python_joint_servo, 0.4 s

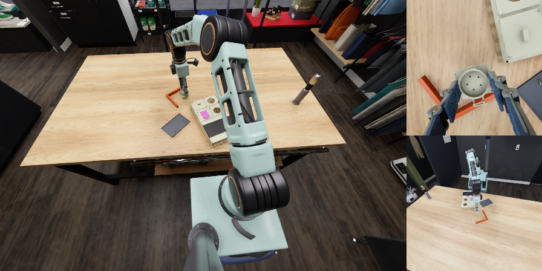R joints -7 56 20 62 -19 64 -82, 645 184 853, 0 0 -100, -95 -32 0, 50. Torso joints 307. Base. Camera -13 129 1427, 50 -5 -87, -9 -100 0
arm.servo_j([-0.115, 0.986, 0.352, 1.080, -0.325, 1.125, -1.434])
arm.gripper.move(0.050)
torso.move(0.307)
base.move(0.000, 0.000, 0.000)

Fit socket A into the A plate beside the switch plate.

arm.servo_j([-0.109, 0.889, 0.257, 1.172, -0.218, 1.108, -1.008])
arm.gripper.move(0.042)
